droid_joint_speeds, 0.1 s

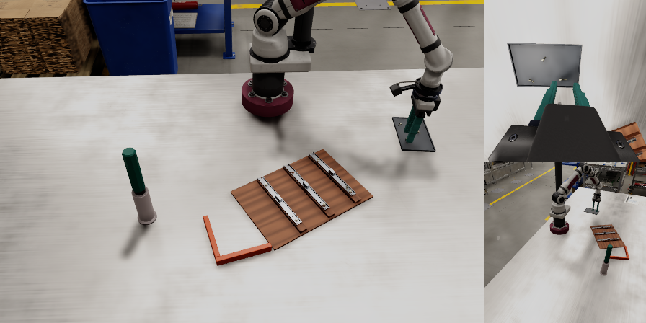R joints -61 47 90 -13 50 -33, 222 393 801, 0 -1 -100, 99 -16 0, 32. Camera 1082 -115 1591, -70 2 -72, 3 100 0

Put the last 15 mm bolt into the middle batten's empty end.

[-0.02, 0.07, -0.02, 0.02, -0.06, 0.03, 0.60]
